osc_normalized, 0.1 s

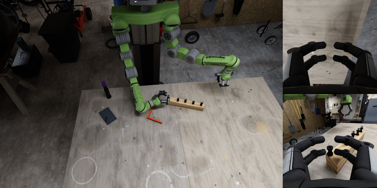R 452 146 98, -42 91 -1, 91 42 -1, 20, tips 18 -18 131, 18 18 131, -18 18 131, -18 -18 131. L 402 592 138, -1 0 -100, -100 -1 1, 16, tips 18 16 131, 18 -16 131, -18 -16 131, -18 16 131. Base. Camera 1277 -39 1286, -59 -3 -81, 5 100 -7

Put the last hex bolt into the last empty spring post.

[0.012, -0.014, 0.033, -0.033, -0.076, 0.011, 0.58, 0.000, 0.000, 0.000, 0.000, 0.000, 0.000, 0.000, 0.000, 0.000, 0.000, 0.000, 0.000, 0.000, 0.000, 0.000, 0.000, 0.000, 0.000, 0.75, 0.000, 0.000, 0.000, 0.000, 0.000, 0.000, 0.000, 0.000, 0.000, 0.000, 0.000, 0.000, 0.000, 0.000, 0.000]
